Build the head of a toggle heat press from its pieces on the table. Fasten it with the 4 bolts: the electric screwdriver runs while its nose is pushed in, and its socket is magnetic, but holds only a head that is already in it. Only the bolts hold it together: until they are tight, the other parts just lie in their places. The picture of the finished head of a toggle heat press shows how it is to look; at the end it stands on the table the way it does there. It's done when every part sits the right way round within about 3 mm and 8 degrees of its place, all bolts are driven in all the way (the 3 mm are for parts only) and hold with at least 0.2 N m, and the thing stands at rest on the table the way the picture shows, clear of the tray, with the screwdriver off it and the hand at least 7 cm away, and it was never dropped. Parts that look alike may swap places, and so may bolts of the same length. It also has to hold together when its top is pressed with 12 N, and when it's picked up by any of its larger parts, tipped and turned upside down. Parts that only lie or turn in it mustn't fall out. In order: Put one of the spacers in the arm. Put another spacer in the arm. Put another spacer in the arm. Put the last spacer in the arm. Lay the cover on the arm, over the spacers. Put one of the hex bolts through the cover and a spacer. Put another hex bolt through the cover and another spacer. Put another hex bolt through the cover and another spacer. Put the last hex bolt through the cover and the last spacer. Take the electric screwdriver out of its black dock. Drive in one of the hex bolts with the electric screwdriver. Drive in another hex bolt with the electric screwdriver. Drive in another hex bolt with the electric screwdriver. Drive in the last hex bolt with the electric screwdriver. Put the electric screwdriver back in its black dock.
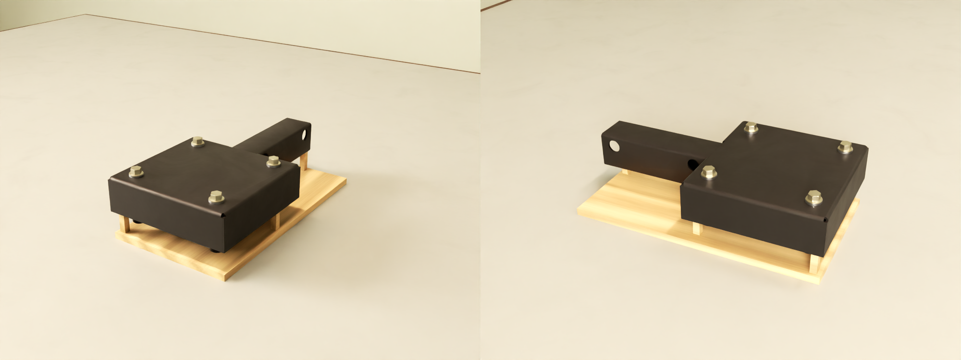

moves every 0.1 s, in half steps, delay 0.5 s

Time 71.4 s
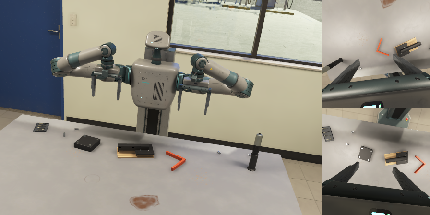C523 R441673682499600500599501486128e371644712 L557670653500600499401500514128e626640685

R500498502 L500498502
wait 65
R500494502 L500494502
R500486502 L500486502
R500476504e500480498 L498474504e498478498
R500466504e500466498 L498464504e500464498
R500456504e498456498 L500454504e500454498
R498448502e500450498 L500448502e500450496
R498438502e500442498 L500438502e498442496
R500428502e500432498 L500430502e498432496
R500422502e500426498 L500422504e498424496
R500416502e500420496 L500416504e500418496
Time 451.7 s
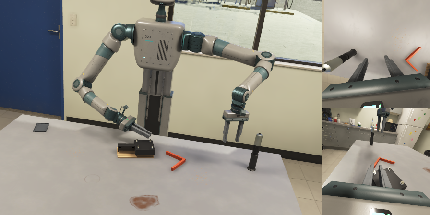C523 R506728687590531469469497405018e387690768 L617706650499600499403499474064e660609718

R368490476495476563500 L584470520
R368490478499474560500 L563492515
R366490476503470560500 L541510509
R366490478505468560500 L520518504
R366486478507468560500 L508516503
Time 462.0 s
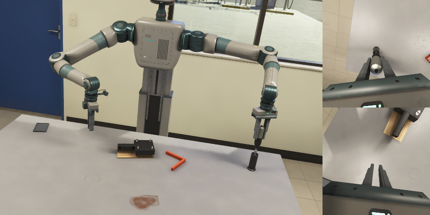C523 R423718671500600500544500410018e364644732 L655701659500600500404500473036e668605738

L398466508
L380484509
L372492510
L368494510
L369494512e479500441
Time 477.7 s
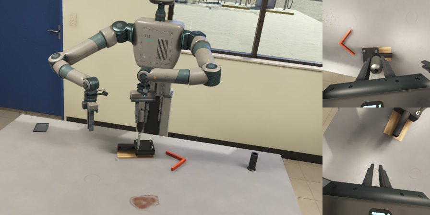C523 R422719671500600500544500410018e364644732 L491698664499600499404499473036e576620663

L502504502
hold
hold
hold
hold
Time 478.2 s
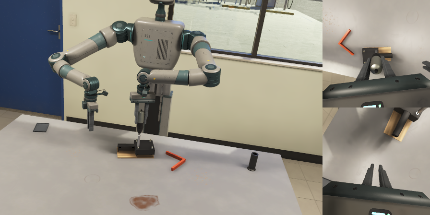C523 R422719671500600500544500410018e364644732 L491699664500600499404499473036e576621664

L502504502
hold
hold
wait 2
L504504502
L504504500
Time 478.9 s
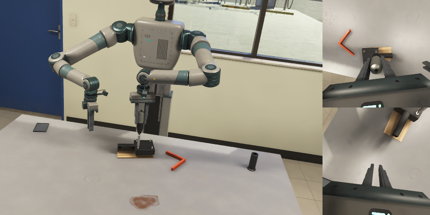C523 R422719671500600500544500410018e364644732 L491700664500600500404500473036e576621664

hold
L504504502
hold
L502500502
hold
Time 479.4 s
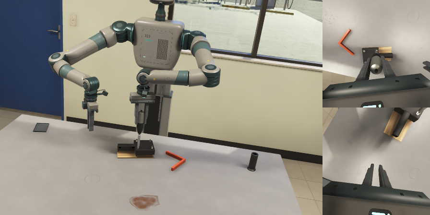C523 R422719671500600500544500410018e364644732 L491700664500600500404500473036e576621664

hold
L502502502
hold
L502504502
hold
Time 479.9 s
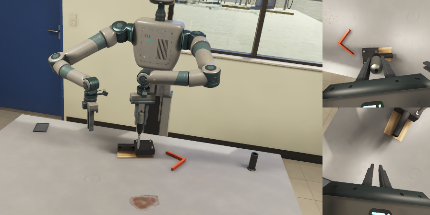C523 R422719671500600500544500410018e364644732 L491700664500600500404500473036e576622664

L502504502
L502504502
hold
L502504502
L502506502
hold
L502506502
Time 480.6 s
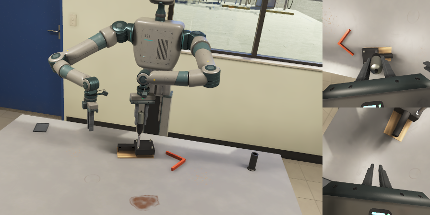C523 R422719671500600500544500410018e364644732 L491701665500600500404500473036e576622664

hold
L502506502
hold
hold
hold
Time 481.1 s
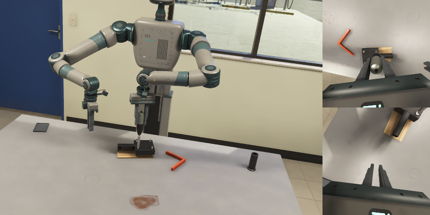C523 R422719671500600500544500410018e364644732 L491701665500600500404500473036e576622664

hold
hold
hold
hold
hold
